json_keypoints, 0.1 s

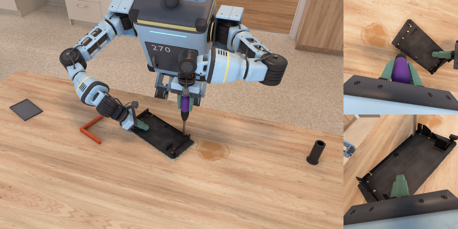R 438 -14 34, -36 63 -69, 87 50 0, 0. L 424 160 186, -1 0 -100, 0 -100 0, 34. Base. Camera 1341 382 942, -73 -22 -65, -30 95 1
{"right": {"points": [481.6, -89.8, 116.6, 429.5, -19.3, 34.1, 446.8, -9.3, 34.0]}, "left": {"points": [424.5, 159.8, 305.8, 423.6, 132.8, 185.8, 423.6, 187.1, 185.8]}, "base": [0.0, 0.0, 0.000]}

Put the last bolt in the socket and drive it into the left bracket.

{"right": {"points": [481.6, -89.8, 116.8, 428.7, -19.7, 34.3, 447.6, -8.8, 34.2]}, "left": {"points": [424.8, 160.7, 306.5, 423.9, 138.2, 186.4, 423.9, 183.5, 186.5]}}
